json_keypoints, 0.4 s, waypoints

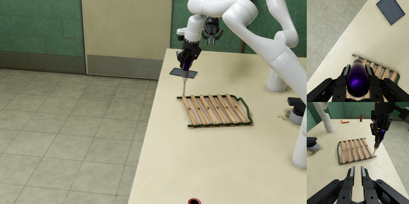R 437 -338 249, 0 83 -56, 100 0 0, 15. L 557 -117 201, 13 -18 -97, -80 -60 1, 36. Camera 543 1535 884, 9 -87 -48, -99 -12 3
{"right": {"points": [436.7, -437.4, 315.6, 419.1, -337.8, 248.8, 454.1, -337.7, 248.8]}, "left": {"points": [541.9, -94.9, 318.3, 534.9, -133.7, 201.6, 579.6, -100.1, 201.1]}}

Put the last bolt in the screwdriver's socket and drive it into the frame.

{"right": {"points": [436.7, -437.5, 315.6, 419.1, -337.9, 248.8, 454.1, -337.8, 248.8]}, "left": {"points": [541.7, -94.7, 312.6, 548.7, -122.5, 195.6, 564.7, -110.5, 195.4]}}
